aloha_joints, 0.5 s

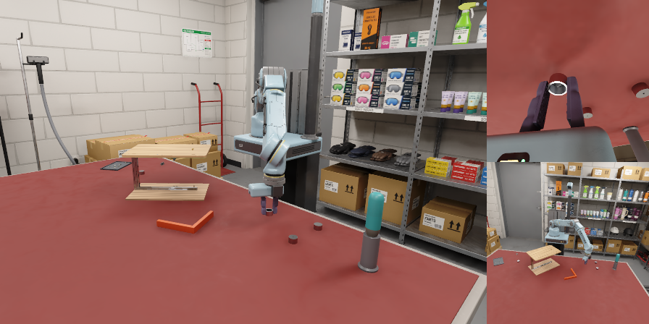R joints -46 70 -1 65 -13 52 -28, 514 468 45, 0 0 -100, -86 50 0, 25. Torso joints 589. Base. Camera 1220 1088 450, -66 -71 -26, -73 68 1
[-0.808, 1.230, -0.014, 1.130, -0.221, 0.905, -0.495, 0.35, 0.589, 0.000, 0.000, 0.000]

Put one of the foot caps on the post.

[-0.717, 1.011, -0.015, 1.399, -0.204, 0.846, -0.514, 0.30, 0.588, 0.000, 0.000, 0.000]
